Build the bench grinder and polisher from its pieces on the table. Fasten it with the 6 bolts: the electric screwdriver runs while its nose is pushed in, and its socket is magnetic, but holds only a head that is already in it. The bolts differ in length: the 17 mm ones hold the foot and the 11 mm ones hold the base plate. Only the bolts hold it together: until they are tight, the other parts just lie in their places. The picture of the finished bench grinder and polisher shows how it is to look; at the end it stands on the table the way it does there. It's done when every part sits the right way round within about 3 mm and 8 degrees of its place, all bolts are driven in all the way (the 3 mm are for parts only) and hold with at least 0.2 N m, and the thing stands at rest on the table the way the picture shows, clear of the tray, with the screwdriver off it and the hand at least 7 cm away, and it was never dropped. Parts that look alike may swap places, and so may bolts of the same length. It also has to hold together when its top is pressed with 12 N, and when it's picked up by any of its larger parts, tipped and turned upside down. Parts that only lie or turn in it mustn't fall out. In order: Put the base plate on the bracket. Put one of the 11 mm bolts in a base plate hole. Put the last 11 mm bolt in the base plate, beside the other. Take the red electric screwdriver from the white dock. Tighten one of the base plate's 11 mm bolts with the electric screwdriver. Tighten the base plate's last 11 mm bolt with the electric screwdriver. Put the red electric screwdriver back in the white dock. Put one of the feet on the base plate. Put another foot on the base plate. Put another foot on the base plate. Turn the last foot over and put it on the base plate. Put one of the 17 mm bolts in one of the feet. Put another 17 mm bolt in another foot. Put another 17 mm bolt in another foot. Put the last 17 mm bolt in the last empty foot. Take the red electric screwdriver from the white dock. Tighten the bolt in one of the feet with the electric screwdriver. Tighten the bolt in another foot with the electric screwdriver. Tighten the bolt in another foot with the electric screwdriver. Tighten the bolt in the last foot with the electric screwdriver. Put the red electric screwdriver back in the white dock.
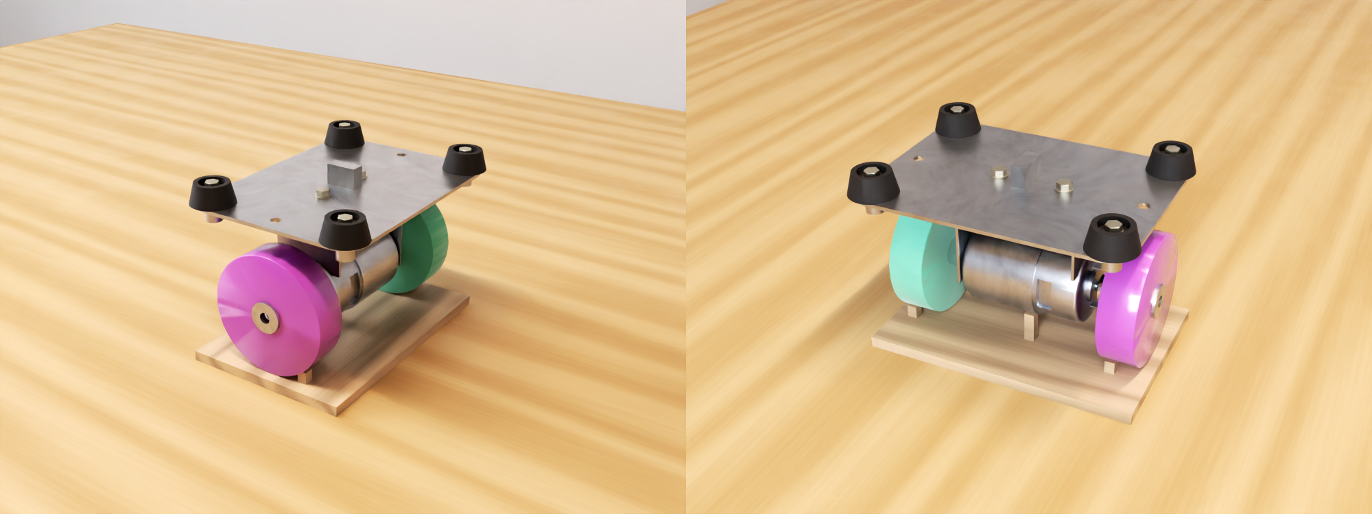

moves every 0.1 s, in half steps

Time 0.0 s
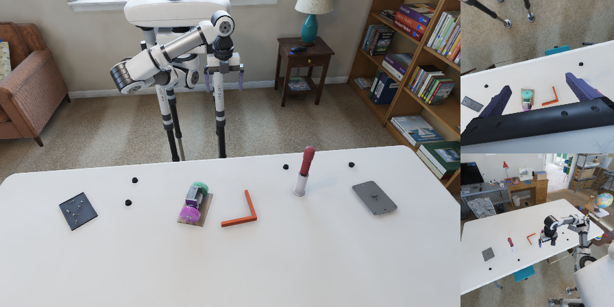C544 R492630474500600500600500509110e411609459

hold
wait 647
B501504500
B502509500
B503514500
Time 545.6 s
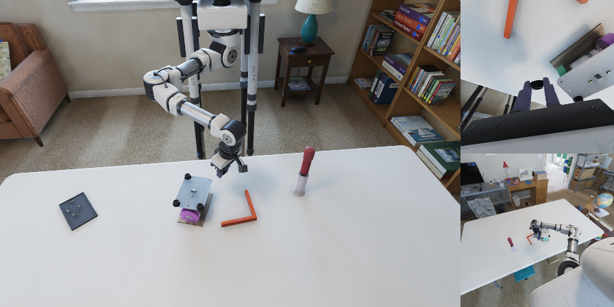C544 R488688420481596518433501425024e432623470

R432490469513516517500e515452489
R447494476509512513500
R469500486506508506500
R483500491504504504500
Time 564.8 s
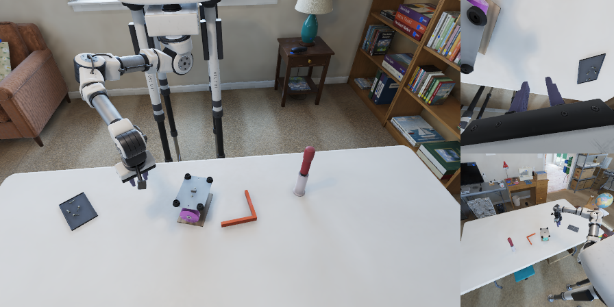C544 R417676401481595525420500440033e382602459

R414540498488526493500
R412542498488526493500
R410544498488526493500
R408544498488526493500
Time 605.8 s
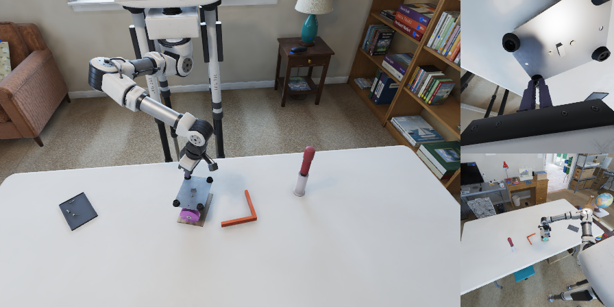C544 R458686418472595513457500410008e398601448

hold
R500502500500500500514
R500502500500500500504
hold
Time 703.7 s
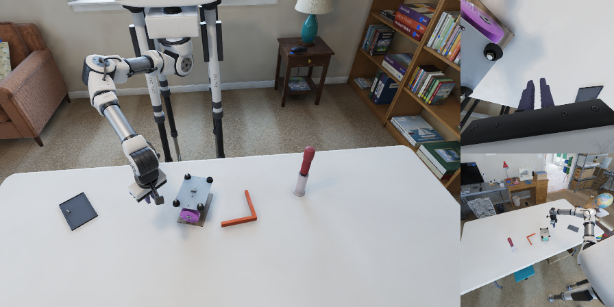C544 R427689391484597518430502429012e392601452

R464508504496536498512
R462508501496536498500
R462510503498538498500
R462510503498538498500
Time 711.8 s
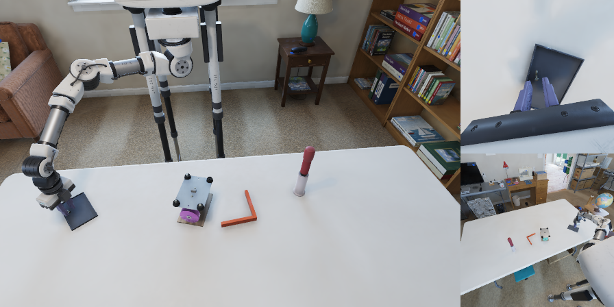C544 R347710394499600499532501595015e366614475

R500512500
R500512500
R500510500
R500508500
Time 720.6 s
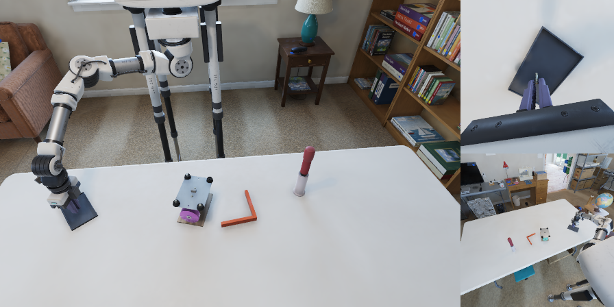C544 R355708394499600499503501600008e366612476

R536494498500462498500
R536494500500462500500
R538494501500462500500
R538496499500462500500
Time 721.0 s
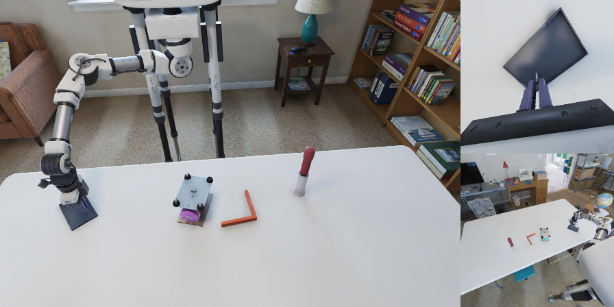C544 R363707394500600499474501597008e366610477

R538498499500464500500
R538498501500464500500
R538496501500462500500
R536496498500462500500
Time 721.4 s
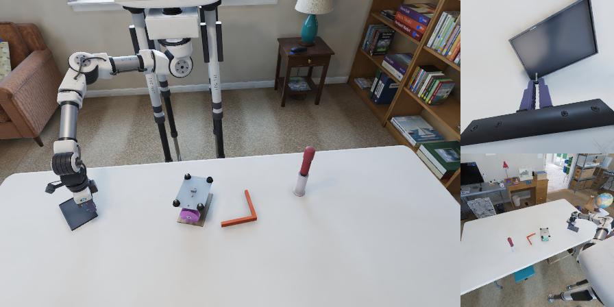C544 R372706394500600499448501585008e367609476

R536498498500464500500
R536498500500464500500
R536498500500462500500
R538498499500462498500
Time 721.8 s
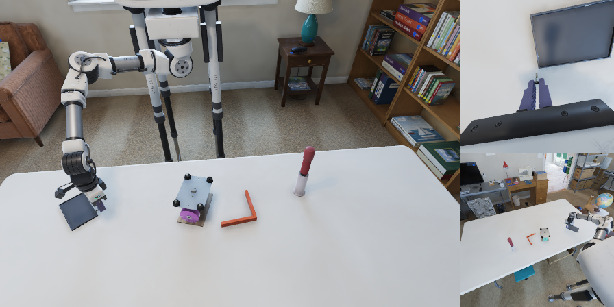C544 R380706394500600499426501567008e367608476

R536500498500464498500
R536500498500464500500
R536500498500462500500
R536500498500462500500
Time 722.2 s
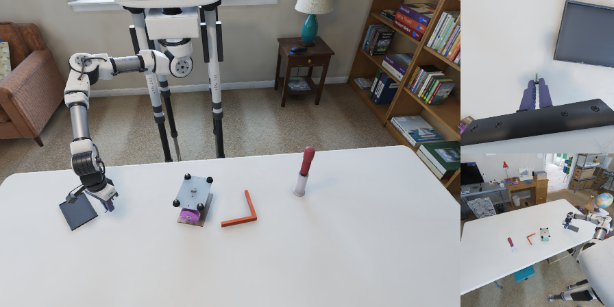C544 R387706394501600499412501547008e368609474

R536502500500462500500
R536502500500464500500
R536502500500464500500
R536502500500462500500
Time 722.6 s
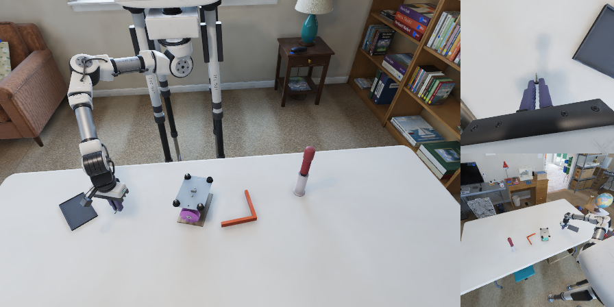C544 R395706394501600499402501520008e369609472

R538504501500462500500
R538504499500464500500
R536504496500464500500
R536504498500462500500
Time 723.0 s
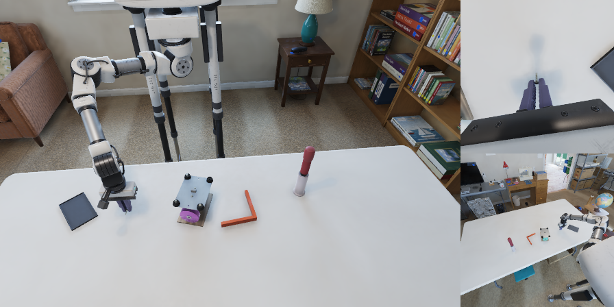C544 R403707393501600499400501492008e371610470

R538504501500462500500
R536502500500464500500
R536504498500464500500
R538506499500462500500
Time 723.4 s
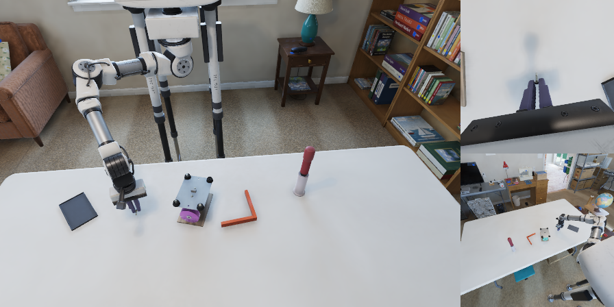C544 R412708393501600500408501461008e373611467

R538506499500462500500
R536506500500462500500
R538508501500464500500
R538508499500464500500
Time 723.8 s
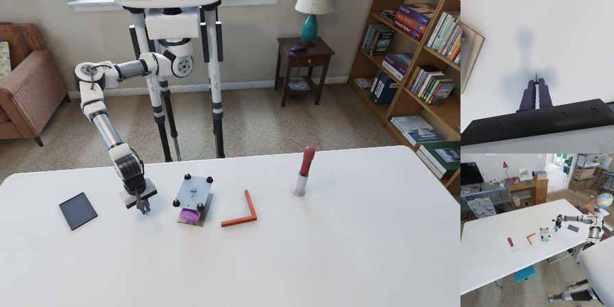C544 R420709393501600500423501437008e376613463

R534510498500464500500
R532512500500468500500
R526512502500474500500
R518512501500480498500
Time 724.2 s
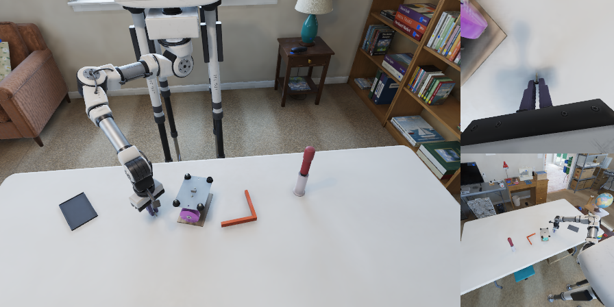C544 R426712393501600500439501421008e378615460

R512510501500488498500
R506508498500494500500
hold
R500502500
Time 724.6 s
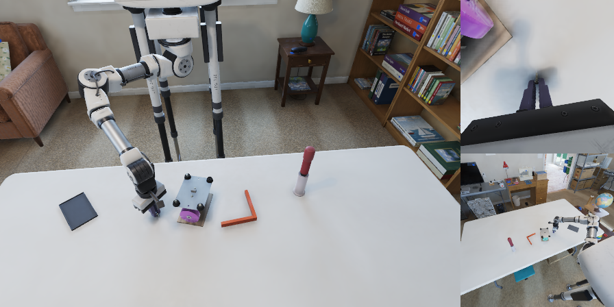C544 R428713393501600501442501418008e379616459

R500502500
hold
R500500500500500500515
R498500500500500500507
hold
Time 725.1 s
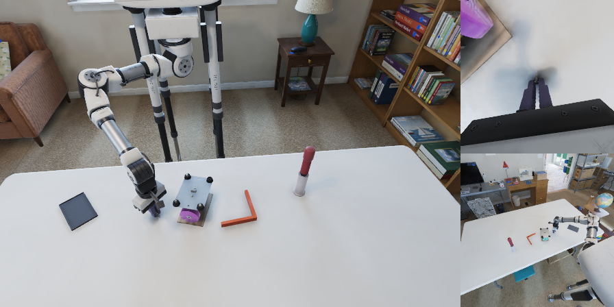C544 R428713393501600501442501418008e379616459

R500500500
hold
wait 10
R500500500500500500504
hold
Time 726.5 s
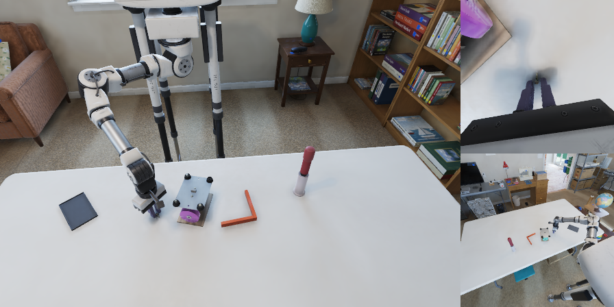C544 R428713393501600501442501418015e379616459

R500500500496502496500
R502498498493502489500
R502498498491504485500
R504498498485506481500
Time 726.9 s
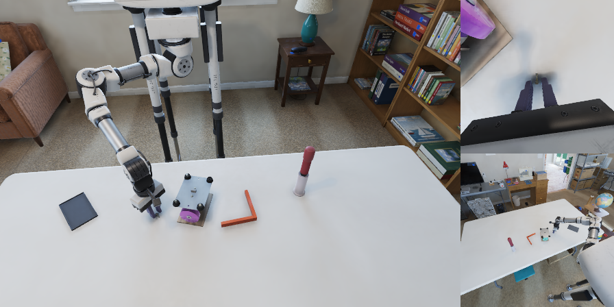C544 R428713393509599495440501420019e376617462

R504496498482506477500
R504494498480506473500
R504494496478506470500
R504496496476508470500
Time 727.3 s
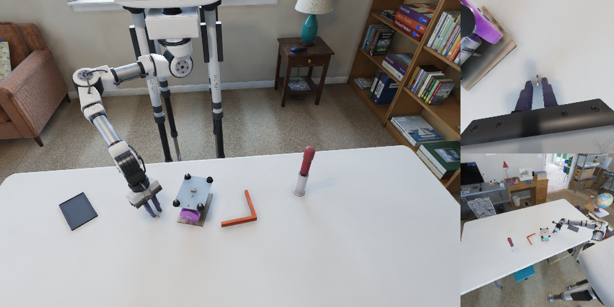C544 R429712392529593478437501423019e367622473

R502498498476508472500
R502496498476508472500
R502496498476508472500
R502496498476506472500
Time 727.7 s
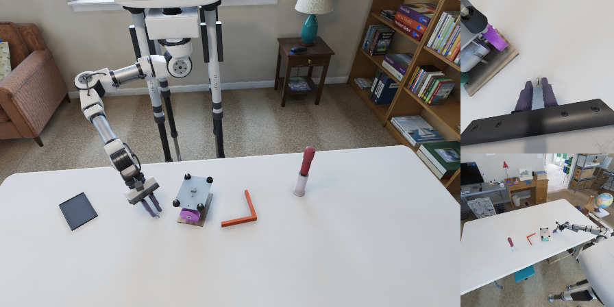C544 R429711392545580460432501426019e360632487

R502496498476506472500
R502496498476508474500
R500498500476508476500
R500498500476506476500
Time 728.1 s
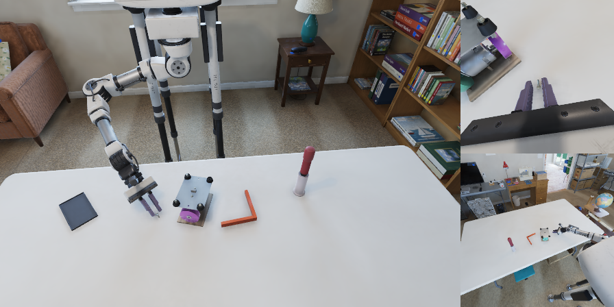C544 R429711392556562444429501430019e358646500

R500498500477506478500
R500500500483506483500
R500500500487504487500
R500502500492502493500
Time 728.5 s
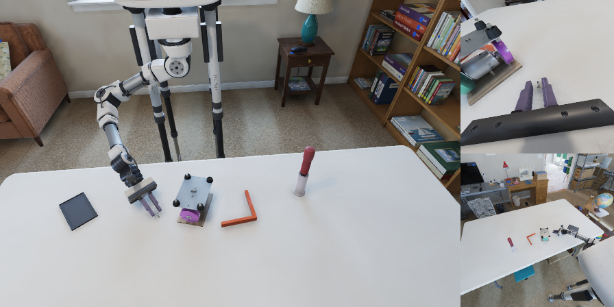C544 R429710392560547436426501432019e360661510

R500502500496500498500
hold
hold
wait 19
R500500500500500500495
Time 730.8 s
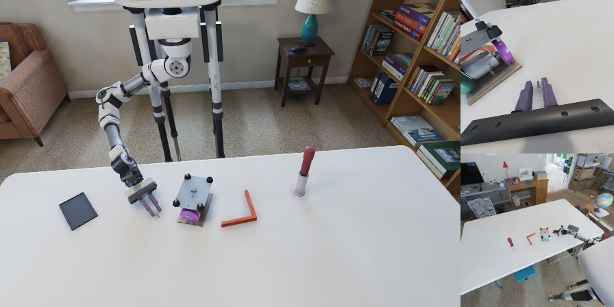C544 R429710392560547435427501432019e361663511

hold
R500502500
hold
hold
R500502500
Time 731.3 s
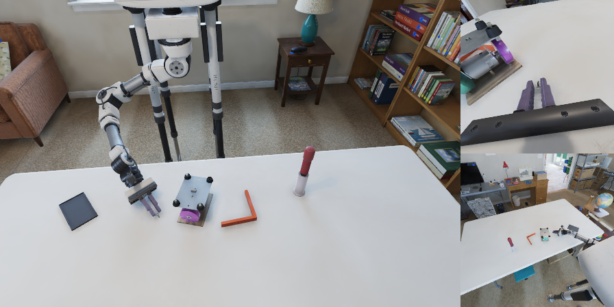C544 R429711392560547435427501432014e361663511

R500504502
R500506502
R500504500
R498504498
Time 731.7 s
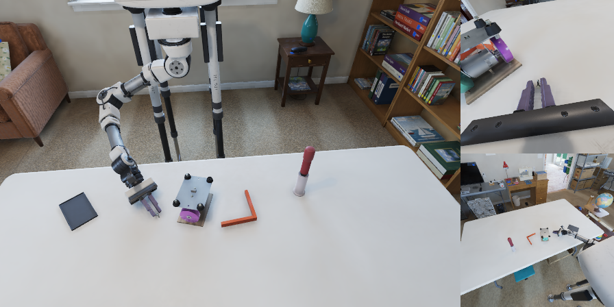C544 R429712392560547435427501432014e361664512

hold
R500502500
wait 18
R500502500500500500486
hold
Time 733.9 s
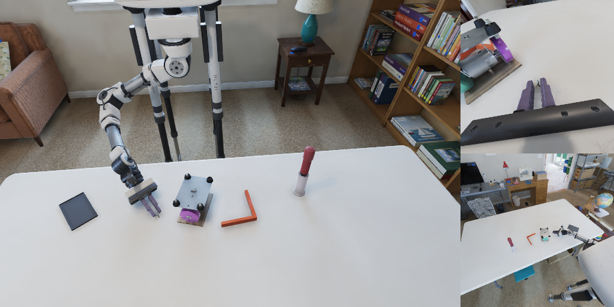C544 R429712392560546435427501432014e362664512

hold
hold
hold
R500502500502500500500
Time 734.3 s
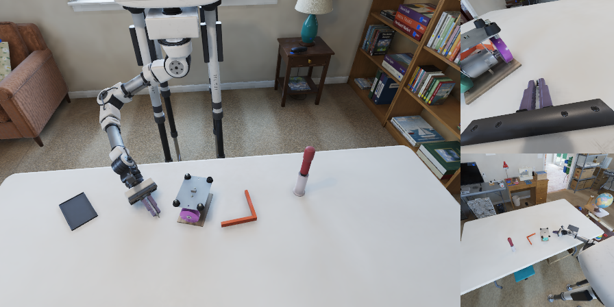C544 R429712392560546435427501432008e362664512

hold
hold
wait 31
R500498500
R502488500502500502500
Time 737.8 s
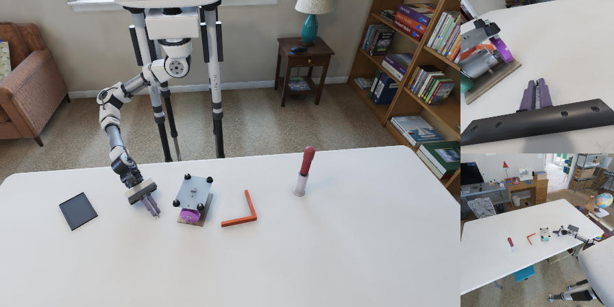C544 R429712392560547435427501432008e362664512

R504474500504500504500
R506458502507498509500
R510444505513496513500e476406464
R517434509519496517500
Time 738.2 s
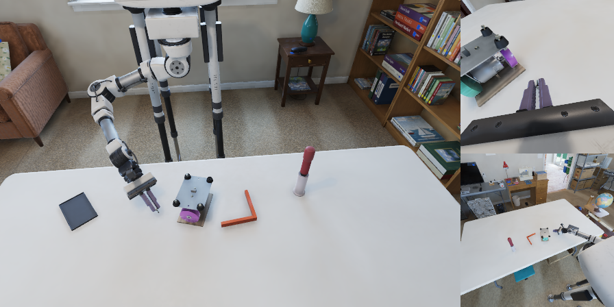C544 R430703392558554439427501431008e357649506

R527430512525494522500
R537434515526494524500
R545440519526494526500
R553446522526494526500
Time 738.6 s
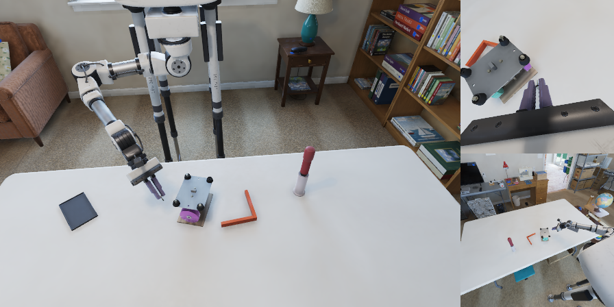C544 R438689396549574453430501429008e357622493

R558452524526494528500
R564458526526494528500
R566464527526494528500
R568470527526494528500
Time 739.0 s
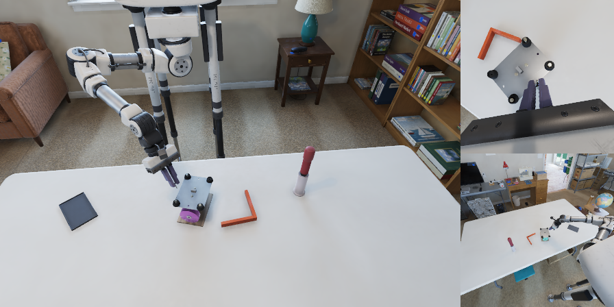C544 R451679401533590471433501426008e367603477

R570476527526494528500
R568480525524494528500e580470421
R566486525524494530500e577496423
R560494524524492530500
